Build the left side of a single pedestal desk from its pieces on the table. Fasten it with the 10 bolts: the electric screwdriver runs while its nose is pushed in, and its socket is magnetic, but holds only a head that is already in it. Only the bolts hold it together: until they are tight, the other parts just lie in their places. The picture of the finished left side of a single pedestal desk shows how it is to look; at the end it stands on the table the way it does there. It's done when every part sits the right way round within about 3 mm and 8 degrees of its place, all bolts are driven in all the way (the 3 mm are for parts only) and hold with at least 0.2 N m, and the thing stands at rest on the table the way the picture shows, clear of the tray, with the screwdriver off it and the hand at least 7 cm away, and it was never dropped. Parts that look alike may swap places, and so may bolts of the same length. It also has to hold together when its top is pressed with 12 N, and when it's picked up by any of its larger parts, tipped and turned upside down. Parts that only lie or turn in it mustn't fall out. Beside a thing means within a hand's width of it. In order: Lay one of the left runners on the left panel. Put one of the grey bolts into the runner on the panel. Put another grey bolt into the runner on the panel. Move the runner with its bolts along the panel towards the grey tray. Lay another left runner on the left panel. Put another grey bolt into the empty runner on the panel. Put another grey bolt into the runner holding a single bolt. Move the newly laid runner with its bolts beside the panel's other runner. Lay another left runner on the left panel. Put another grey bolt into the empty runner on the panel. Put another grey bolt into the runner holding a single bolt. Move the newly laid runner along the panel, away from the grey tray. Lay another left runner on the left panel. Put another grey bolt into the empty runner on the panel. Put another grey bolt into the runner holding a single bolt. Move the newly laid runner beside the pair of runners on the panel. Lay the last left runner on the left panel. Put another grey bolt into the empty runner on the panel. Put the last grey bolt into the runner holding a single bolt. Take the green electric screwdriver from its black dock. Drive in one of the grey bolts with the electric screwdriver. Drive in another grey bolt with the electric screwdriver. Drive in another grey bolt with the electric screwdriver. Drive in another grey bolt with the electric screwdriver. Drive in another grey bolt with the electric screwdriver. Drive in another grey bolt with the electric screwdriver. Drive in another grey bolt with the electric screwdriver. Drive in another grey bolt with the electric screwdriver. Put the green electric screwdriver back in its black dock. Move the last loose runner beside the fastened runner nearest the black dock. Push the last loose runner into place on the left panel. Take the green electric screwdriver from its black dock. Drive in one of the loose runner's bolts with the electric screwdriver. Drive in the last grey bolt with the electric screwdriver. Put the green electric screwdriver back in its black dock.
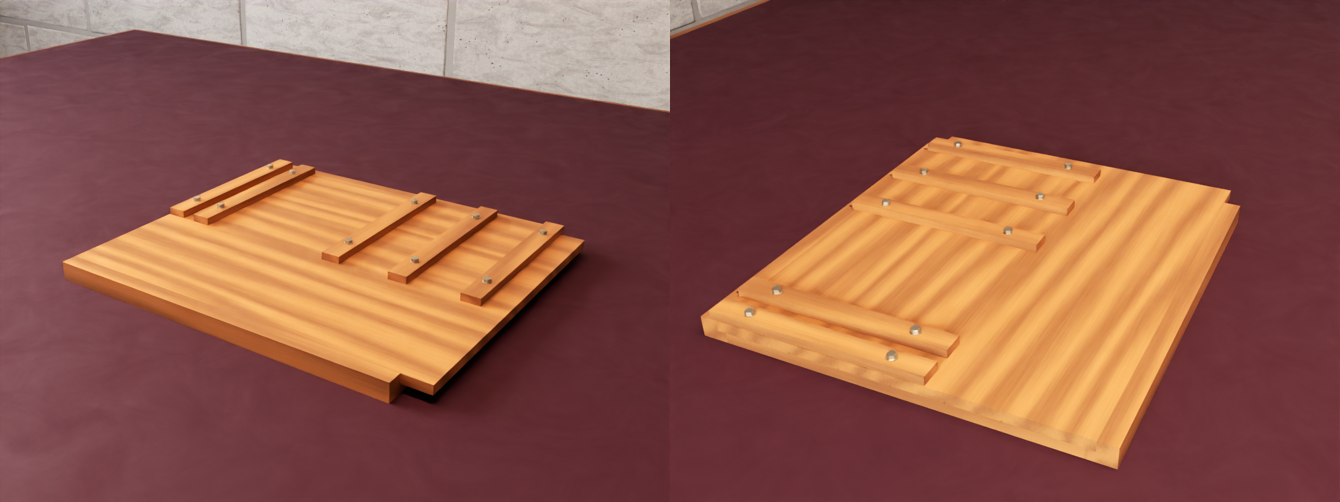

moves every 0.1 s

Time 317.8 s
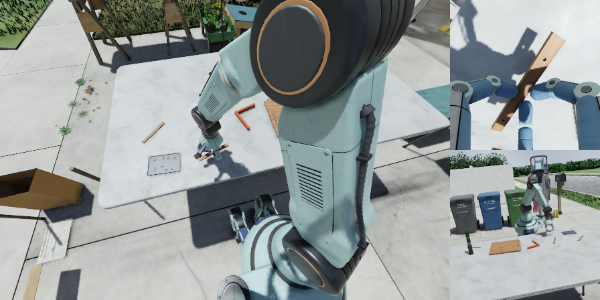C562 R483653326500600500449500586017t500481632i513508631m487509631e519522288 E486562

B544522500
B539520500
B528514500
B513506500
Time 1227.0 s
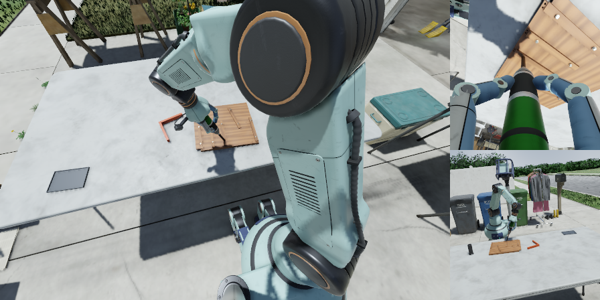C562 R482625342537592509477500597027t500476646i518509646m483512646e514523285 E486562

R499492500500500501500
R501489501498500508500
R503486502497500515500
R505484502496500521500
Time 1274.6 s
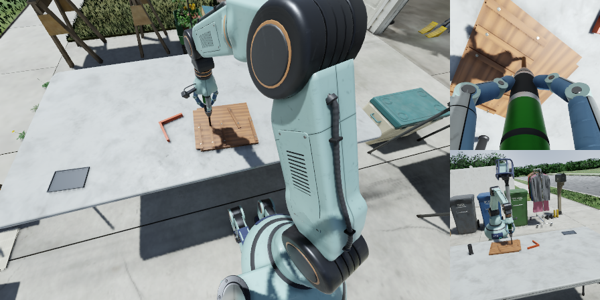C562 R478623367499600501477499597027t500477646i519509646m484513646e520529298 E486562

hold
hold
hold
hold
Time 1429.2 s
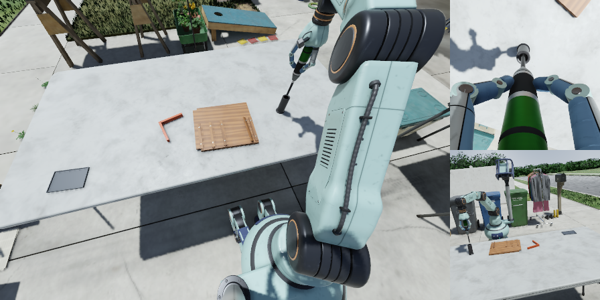C562 R575598397499600500477499597027t500476645i517510645m482511646e558537311 E486562

hold
hold
hold
R500499500
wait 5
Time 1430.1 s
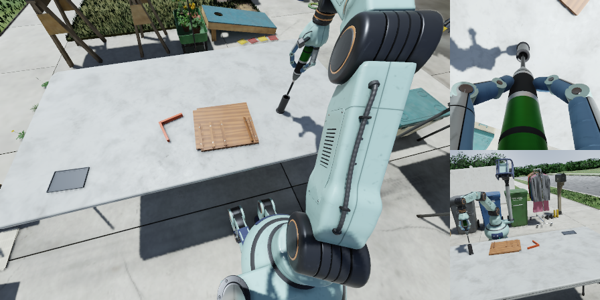C562 R575597398499600501477499597027t500476645i517510645m482511646e558538312 E486562

hold
hold
hold
hold
hold
hold
hold
hold
hold
hold
hold
Rm534480474
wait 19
Rm533479474
hold
hold
hold
hold
hold
hold
hold
hold
hold
hold
hold
hold
hold
hold
hold
hold
R500500500
R500505499i468482474
R500513499
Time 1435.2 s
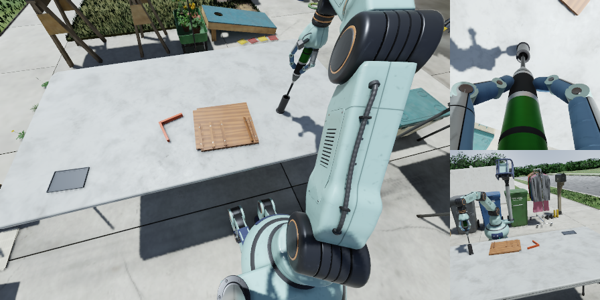C562 R575600397499600501477499597027t500476645i517510645m482511646e558538311 E486562

R500522499501500500500
R500529500m534480474
R500532500
R500532500
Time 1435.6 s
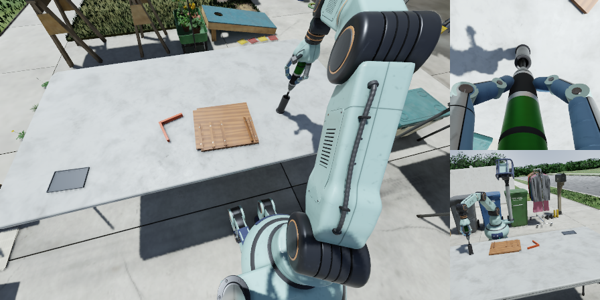C562 R575613397499600502477498597027t500476645i517510645m482511646e558538312 E486562

R500526499
R500520499
R500514499
R500511500
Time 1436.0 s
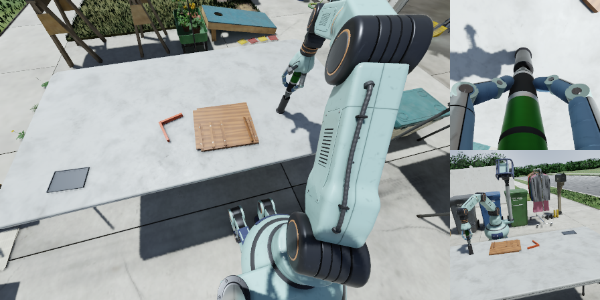C562 R575622397499600502477498597027t500476645i517510645m482511646e558540313 E486562

R500507500
R500506499
R500505499
R500504500
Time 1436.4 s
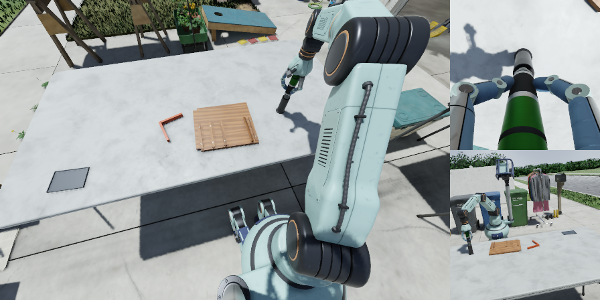C562 R575625397499600502477498597027t500476645i517510645m482511646e558540313 E486562

R500502500
R500501500
R500501499
R500500499
Rt500526487
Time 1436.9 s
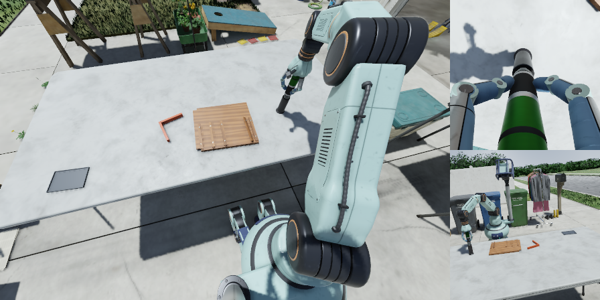C562 R575626397499600502477498597027t500476645i517510645m482511646e558541314 E486562

Rm534479474
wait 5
R500501499t500524488i470483478m531480477
Rt500511496i485491492m515490492
R500500499t500499500i501500500m500500501
Rt500497500i502501500m498501500
Rt500496500i503502500m497502500
Rt500490500i511506500m490505499
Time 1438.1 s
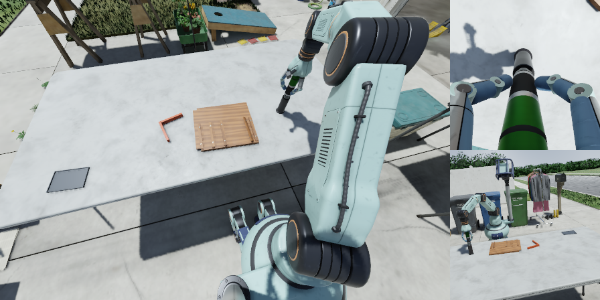C562 R575626397499600502477498597034t500473646i519512646m479513647e558540314 E486562

Rt500493500i512506500m489506499
Ri508504501m492504500
Rt500498500i504502500
Rt500491501i508504501m493504501
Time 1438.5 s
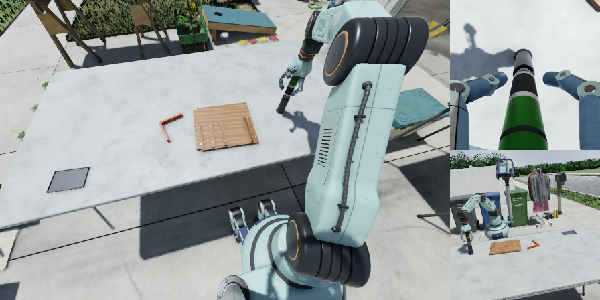C562 R575626397499600502477498597054t500466646i530518646m469518646e558541314 E486562

R500499500t500496500i503501500m498501500
R500489500t500490500i510505500m491505500
R499476500t500498500i502501500m498501500
R500463500t500491500i508505500m492504500
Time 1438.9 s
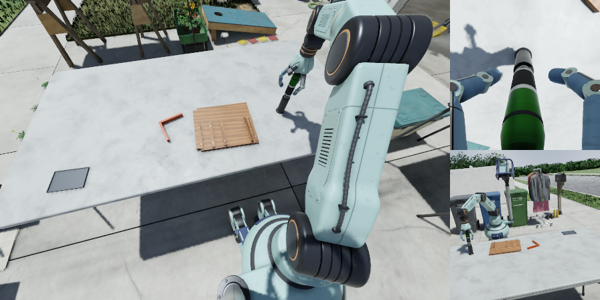C562 R575620397499600502477498597071t500456646i537521647m463522647e558539313 E486562

R500454500t500498500i502502500m498501500
R500451500t500492500i508505500m492504500
R500452500
R500459500t500495500m495503500
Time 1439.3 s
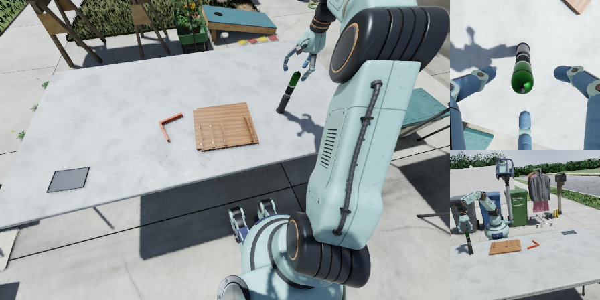C562 R575600397499600502477498597085t500449646i544526647m456525647e558537311 E486562

R501470499
R501482500
hold
hold
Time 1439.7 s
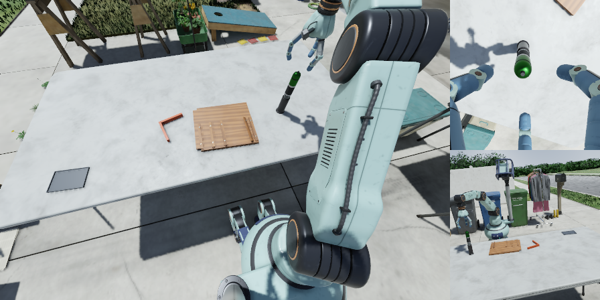C562 R575591397499600502477498597089t500447646i546527647m454526647e559537311 E486562

hold
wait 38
R497499498500501500500
R491499495500502500500
R482498489499504501500
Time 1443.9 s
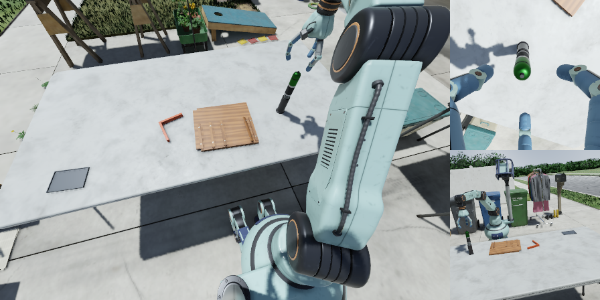C562 R573591396499600502479498598089t500447646i546527647m454526647e558536310 E486562

R473498483499506503500
R465497478499507503500
R460496474498508504500t500499500i501500500
R457500473498509504500t500496500i503501500m497502500
